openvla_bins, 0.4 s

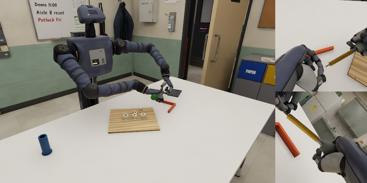R 162 85 1139, 42 91 0, 87 -41 -29, 0, tips 36 63 103, 19 35 73, 5 33 72, -9 28 69, -21 28 68. L 195 18 1273, -50 86 -2, -78 -45 44, 0, tips 18 -42 106, 20 -52 108, 7 -44 66, -10 -42 59, -22 -41 53. Camera 624, 0 -91 -41

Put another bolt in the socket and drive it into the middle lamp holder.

125 128 125 126 128 128 0 128 128 128 128 128 128 128 128 128 128 128 128 128 128 127 129 128 129 128 128 128 1 128 129 128 128 126 129 128 128 130 128 128 128 129 128 130
